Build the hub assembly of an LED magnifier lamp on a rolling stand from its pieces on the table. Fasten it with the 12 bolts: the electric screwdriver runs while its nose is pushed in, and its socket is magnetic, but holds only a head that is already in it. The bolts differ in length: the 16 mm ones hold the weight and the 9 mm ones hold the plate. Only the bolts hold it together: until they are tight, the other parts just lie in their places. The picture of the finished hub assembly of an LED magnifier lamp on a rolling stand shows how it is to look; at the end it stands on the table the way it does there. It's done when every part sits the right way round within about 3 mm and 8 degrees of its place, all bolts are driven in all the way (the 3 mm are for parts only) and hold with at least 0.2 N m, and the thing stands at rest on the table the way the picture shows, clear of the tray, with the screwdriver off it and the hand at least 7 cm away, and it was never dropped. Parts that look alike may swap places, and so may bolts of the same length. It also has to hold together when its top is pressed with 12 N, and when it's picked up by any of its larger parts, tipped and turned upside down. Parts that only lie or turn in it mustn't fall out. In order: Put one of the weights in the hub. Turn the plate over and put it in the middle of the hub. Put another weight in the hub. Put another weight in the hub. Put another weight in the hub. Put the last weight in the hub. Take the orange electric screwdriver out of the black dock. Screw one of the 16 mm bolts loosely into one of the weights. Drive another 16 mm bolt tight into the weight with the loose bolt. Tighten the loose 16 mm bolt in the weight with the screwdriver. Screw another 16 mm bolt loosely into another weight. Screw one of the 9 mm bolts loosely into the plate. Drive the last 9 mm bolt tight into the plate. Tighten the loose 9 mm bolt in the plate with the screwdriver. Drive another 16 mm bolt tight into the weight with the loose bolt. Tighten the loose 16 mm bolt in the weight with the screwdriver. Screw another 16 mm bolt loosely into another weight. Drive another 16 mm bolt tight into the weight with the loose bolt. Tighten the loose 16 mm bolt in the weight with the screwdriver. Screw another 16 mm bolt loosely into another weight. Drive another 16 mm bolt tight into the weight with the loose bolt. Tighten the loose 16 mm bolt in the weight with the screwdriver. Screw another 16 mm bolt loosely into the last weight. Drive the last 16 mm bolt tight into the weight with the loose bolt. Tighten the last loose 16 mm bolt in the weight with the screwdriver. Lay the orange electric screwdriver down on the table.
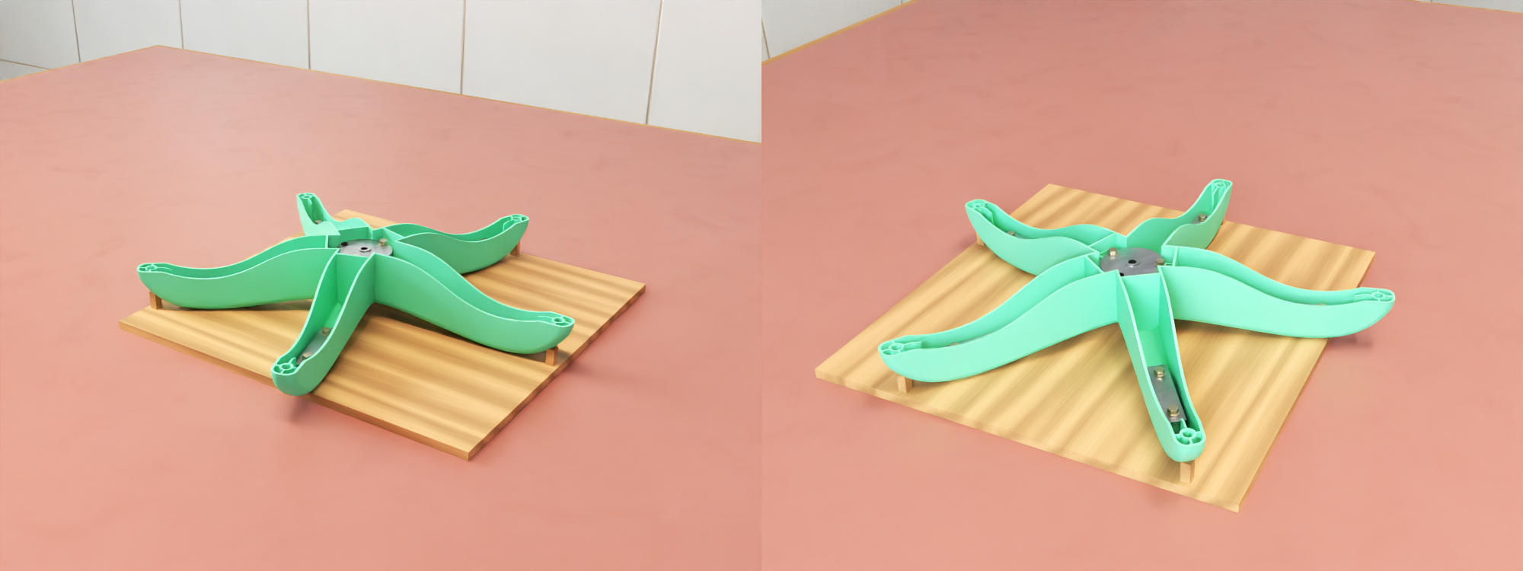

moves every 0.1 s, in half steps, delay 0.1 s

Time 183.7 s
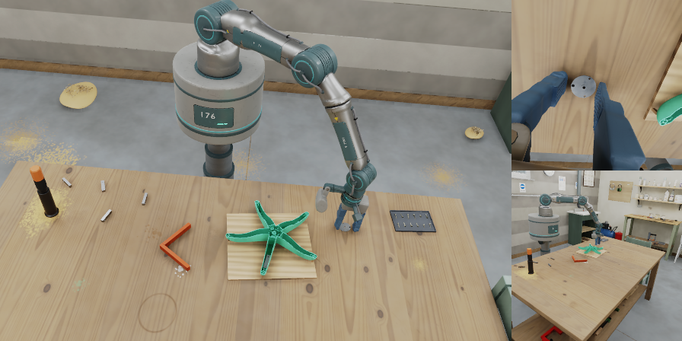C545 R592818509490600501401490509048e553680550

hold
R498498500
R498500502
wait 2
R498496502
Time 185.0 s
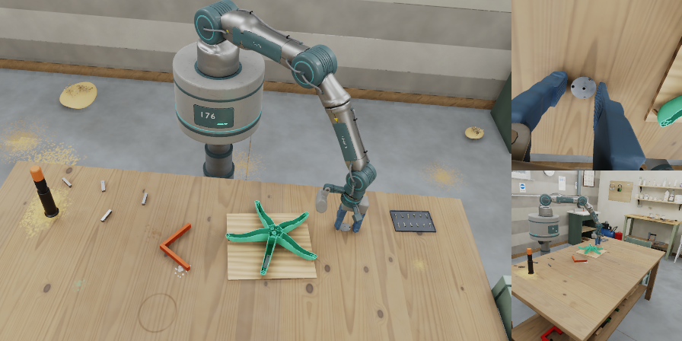C545 R592818509490600501401490509048e553680550

hold
hold
R498496502500500500495
hold
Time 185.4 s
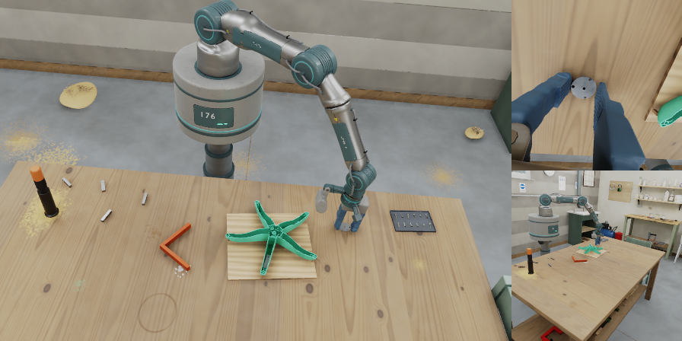C545 R592818509490600501401490509042e553681550

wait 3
R498494502
R498492502
R498488502
R498484502
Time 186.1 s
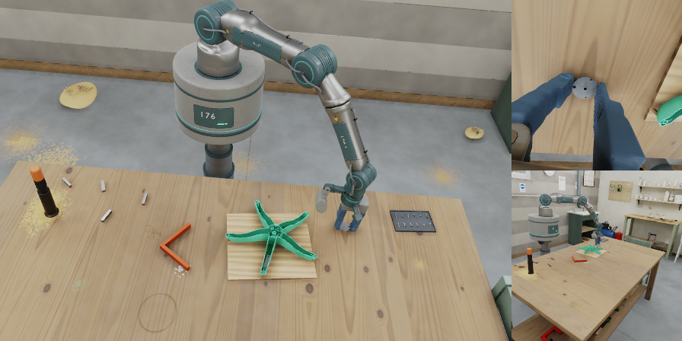C545 R592818509490600501401490509039e553680550

R498480502
R498480502
R498484502
R498492502
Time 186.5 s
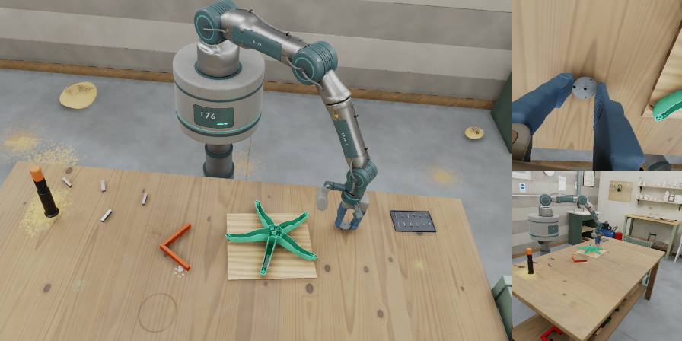C545 R592815509490600501401490509039e553677550

hold
hold
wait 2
R494488502
R490478501
